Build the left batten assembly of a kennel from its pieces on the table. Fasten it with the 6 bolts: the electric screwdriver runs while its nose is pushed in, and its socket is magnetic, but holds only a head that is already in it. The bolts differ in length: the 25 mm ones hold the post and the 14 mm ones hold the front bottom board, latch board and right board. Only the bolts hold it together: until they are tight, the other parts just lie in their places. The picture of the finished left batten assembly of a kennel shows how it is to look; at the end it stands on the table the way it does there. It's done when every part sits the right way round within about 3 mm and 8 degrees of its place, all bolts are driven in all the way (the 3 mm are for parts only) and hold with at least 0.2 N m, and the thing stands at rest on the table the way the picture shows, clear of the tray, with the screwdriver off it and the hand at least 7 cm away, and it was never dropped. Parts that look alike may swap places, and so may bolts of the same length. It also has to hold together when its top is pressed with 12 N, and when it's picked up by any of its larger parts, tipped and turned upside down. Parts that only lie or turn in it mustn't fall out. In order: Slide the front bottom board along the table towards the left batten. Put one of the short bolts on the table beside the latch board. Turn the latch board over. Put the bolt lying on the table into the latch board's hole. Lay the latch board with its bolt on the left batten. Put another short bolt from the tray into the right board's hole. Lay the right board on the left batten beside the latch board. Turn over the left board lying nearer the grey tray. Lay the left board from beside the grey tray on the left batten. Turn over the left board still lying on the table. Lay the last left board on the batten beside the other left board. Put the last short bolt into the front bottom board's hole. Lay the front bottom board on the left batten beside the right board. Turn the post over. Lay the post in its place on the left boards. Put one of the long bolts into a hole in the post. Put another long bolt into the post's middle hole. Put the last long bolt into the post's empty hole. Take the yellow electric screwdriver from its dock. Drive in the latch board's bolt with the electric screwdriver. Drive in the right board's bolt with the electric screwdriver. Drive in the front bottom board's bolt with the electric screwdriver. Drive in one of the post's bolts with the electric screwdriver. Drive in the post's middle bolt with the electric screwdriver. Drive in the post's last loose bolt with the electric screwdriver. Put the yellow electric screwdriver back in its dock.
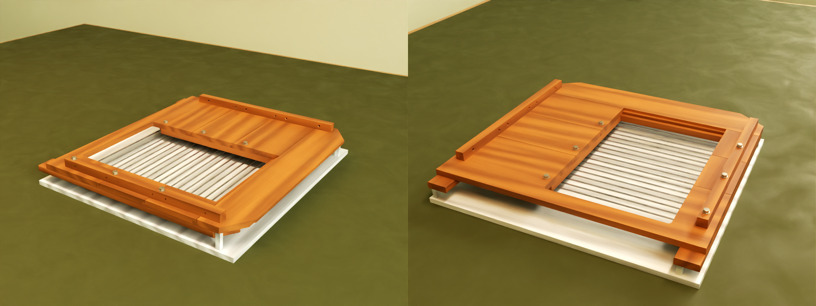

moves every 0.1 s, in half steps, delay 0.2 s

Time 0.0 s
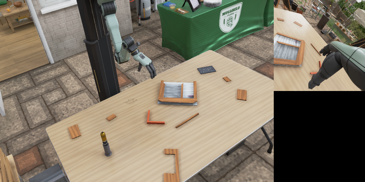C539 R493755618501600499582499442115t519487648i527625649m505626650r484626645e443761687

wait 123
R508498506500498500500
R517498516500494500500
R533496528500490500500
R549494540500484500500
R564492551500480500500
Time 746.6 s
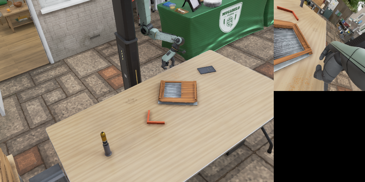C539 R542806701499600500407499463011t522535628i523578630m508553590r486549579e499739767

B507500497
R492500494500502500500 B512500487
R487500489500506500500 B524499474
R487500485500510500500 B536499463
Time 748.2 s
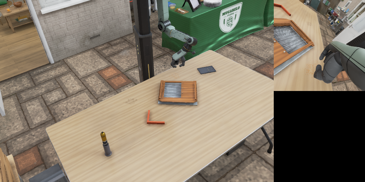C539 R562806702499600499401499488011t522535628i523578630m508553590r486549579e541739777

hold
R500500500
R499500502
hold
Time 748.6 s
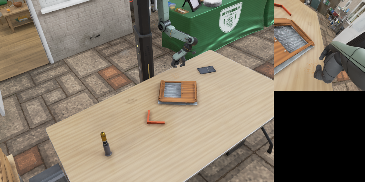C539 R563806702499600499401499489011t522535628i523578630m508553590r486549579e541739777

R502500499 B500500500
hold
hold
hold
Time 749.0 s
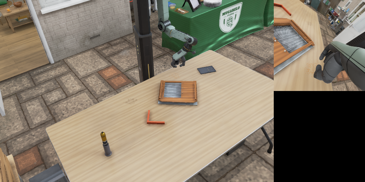C539 R563806702499600499401499489011t522535628i523578630m508553590r486549579e541739777

R507500502500498500500
R519500507498494501500
R534500511498486501500
R552500517498480499500
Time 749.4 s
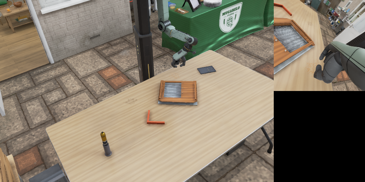C539 R564806702499600499401499487011t522535628i523578630m508553590r486549579e541739777

R568502521496474499500t501501500i500498499m500500499
R580504526495468497500t501504499i501496498m500500497r500500498
R589506527495466497500t501508497i501492497m500499496r500500496
R590510527495466497500t501511496i502490496m500500496
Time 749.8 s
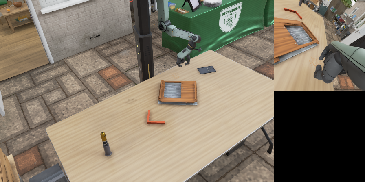C539 R575806705499600497404498474011t522535628i523578630m508553589r486549579e541739778

R590516525495466497500t501510497i502491497m500500496r500500497
R588520525495466495500t501509497i501492497m500500496r500500497
R588520525496466495500t500505499i500496499m500500496r500500497
R588522525496466495500t500505499i500495500m500500496r500501497
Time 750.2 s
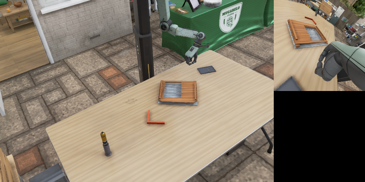C539 R595809711501600492414497450000t523546624i526567626m508552584r486549575e545739777

R586526526496466495500t499493505i499506505m500500503r500500507
R586528526496466495500t499493504r500499507
R584532524498466494500i499506503
R581534521498468494500m499500506r500500502
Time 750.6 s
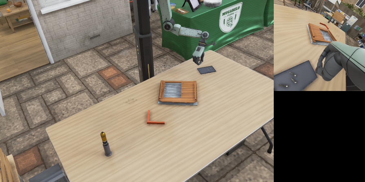C539 R616814718506599489432497427000t523546627i525567629m508552582r487548576e551738776

R569536518498472494500
R554538516498478494500m500500503
R538536510499484496500m500501501
R522532506499490496500
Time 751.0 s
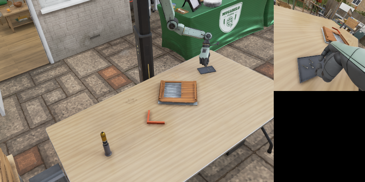C539 R633822723512599489449497414000t522542629i524571630m508552589r487548580e560737775

R509524504
R502516501
R500508500
hold
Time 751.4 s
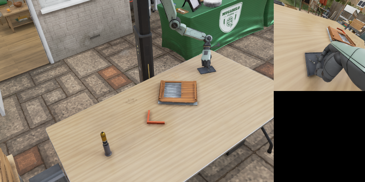C539 R638829724514598489455497411001t522542629i524571630m508553589r487548580e565736775

hold
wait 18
R502500499
R507502496
R512504492500498500500
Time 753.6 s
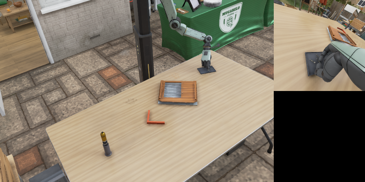C539 R637829724514598489455497411001t522542629i524571630m508553589r487548580e565735775

R518508489501496502500
R522510488
R516510491
R509510495
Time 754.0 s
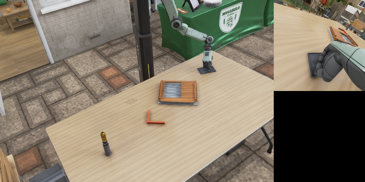C539 R641831722514598490456497410001t522542629i524571630m508553589r487548580e569734774

R501510498500498500500
R500506500
R500504500
hold
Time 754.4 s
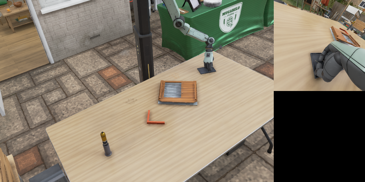C539 R642833721514599490457497410001t522542628i524571630m508553589r487548580e574733772

R500502500t500499501
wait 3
Rt500498501
hold
Rt500501501i500498500
Rt500504501i500495500
hold
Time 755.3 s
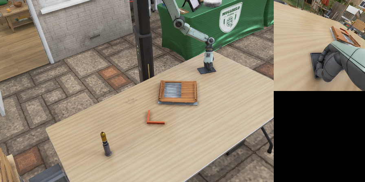C539 R642833721514599490457497410000t522542628i524571630m508553589r487548580e574732772

Rt500503500i501495500
Rt500503500i501495500
hold
Rt500503500
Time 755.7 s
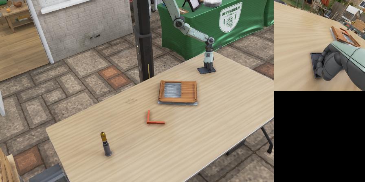C539 R643833721514599490457497410000t523547628i525565631m508553589r487548580e574732772

Rt500500499i500499499r500500499
Rm500500497r500501497
Rm500500496r500500497
R500500500r500500497
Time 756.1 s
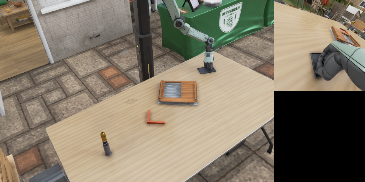C539 R643833721514599490457497410000t522547628i525564630m508553589r487548579e574732772

R500496500r500500498
R498490501
R495482504t500499501
R484478509m500500501r500500501
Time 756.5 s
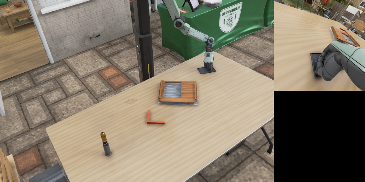C539 R642833721514599490457497410000t522547628i525563630m508553585r486549576e574733772

R474476511
R475480513
R482486511
R491494507
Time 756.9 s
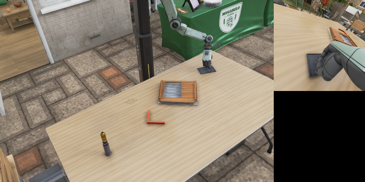C539 R639828723514599490457497410000t522546628i525563630m508553586r486549576e566735774

hold
hold
R499500498
hold
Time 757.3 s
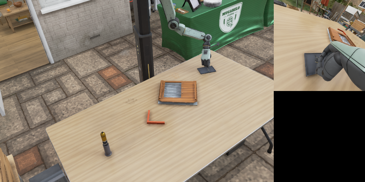C539 R637826724514599490457497410000t522546628i525563630m508553586r486549577e562736776

hold
hold
hold
hold
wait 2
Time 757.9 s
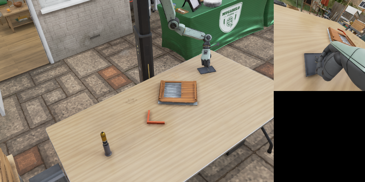C539 R637826724514599490457497410000t522546628i525563630m508553586r486549577e562736775

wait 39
R500492500
R500484500
R498474499
R495462495
R482456488504498505500
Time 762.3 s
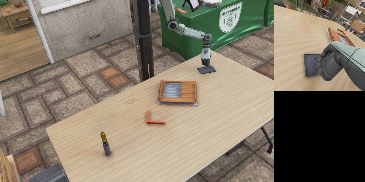C539 R637824724514599490457497410000t522546628i525563630m508553586r486549577e561737776

R467454480505498509500
R453458465508496512500
R440464455509494516500
R431468447509492518500
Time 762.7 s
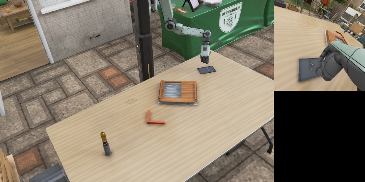C539 R631814721510599493459498409000t522546628i525563630m508553586r486549577e555738776

R426472444510492520500
R424474442510492520500
R421476441508492521500
R423476440508492521500
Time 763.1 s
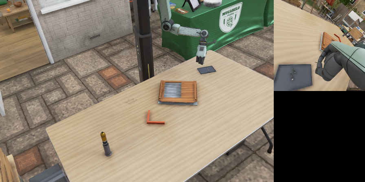C539 R618808710498600500464500407000t522546628i525563630m508553586r486549577e549739776

R424478442508492523500
R422480443506492523500
R421482441506492523500
R421484441506492523500
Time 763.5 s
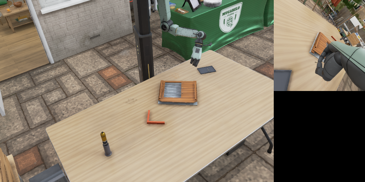C539 R598802696480598508471502404000t522546628i525563630m508553586r486549577e546739774

R423486440506492523500
R423486440506492523500
R423488440506492523500
R421488441505492524500
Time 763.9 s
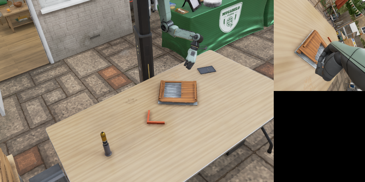C539 R580799683464593512476504403000t522546628i525563630m508553586r486549577e547739771

R421486441505492524500
R419488441505490526500
R421490439505490526500
R423492440505492524500
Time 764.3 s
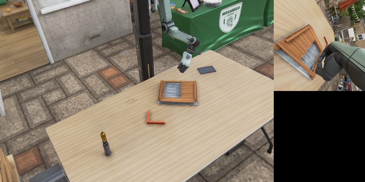C539 R564796672450585514481505402000t522546628i525563630m508553586r486549577e548738766

R423494440505492524500
R421498441505490524500
R421500439505490524500
R421502439503490524500
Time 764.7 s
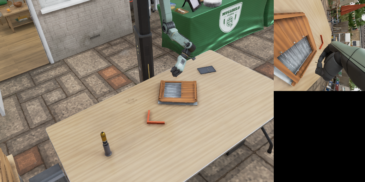C539 R546794658435574515486507401000t522546628i525563630m508553586r486549577e549736758

R421502441502490522500
R430502449502490520500
R440502456501492518500
R455502467500494515500
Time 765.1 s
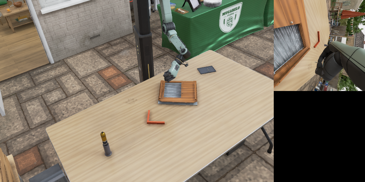C539 R526794644421560513491509401000t522546628i525563630m508553586r486549577e548733748

R471502477500494508500
R487502489499496504500
hold
R502500499
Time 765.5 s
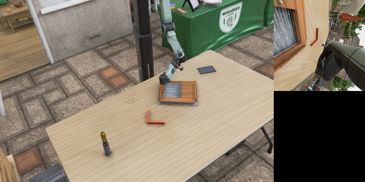C539 R517794637415552510494510401000t522546628i525563630m508553586r486549577e547731741

hold
hold
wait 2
R500504500
R500518500e500518500
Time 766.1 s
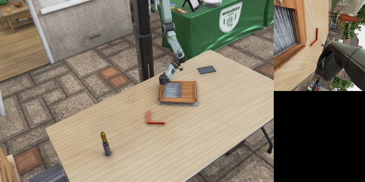C539 R517794637415552509495509401000t522546628i525563630m508553586r486549577e547731741

R500534500e501538502
R501546502e499552502
R500552500e501556502
R500552500e500556500
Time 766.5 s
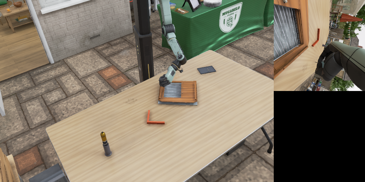C539 R517800637415552509495509401000t522546628i525563630m508553586r486549577e547735741

R500544500e501554502
R500532500e499546502
R500518500
R500504500
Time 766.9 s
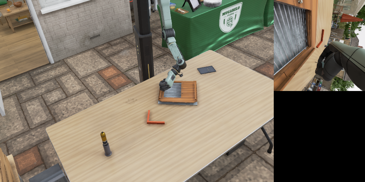C539 R517811637415552509495509401000t522546628i525563630m508553586r486549577e547745741

hold
hold
hold
hold
hold
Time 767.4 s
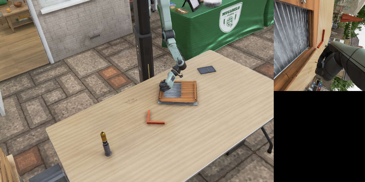C539 R517812637415552509495509401000t522546628i525563630m508553586r486549577e547748741

hold
R500502500
R500506500
R500508500
R500510500
R500512500499500498500
R500512500
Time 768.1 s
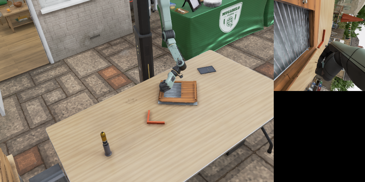C539 R517813637415551509495509401000t522546628i525563630m508553586r486549577e547748740

R501510502
hold
R500500500
hold
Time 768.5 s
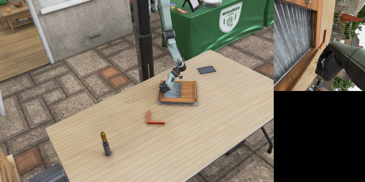C539 R517815637415552509495509401000t522546628i525563630m508553586r486549577e547747739

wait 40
R500504500
R502512501501500502500
R502514501
R500510500
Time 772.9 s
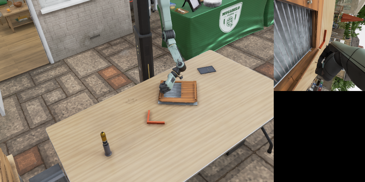C539 R517816637415552509495509401000t522546628i525563630m508553586r486549577e547747739

R498506501
R498504499
R498504499
hold
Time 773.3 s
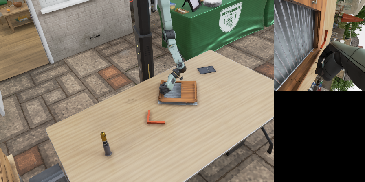C539 R517818637415551509495509401000t522546628i525563630m508553586r486549577e547747738

R498502501
R500504500
hold
R502502501
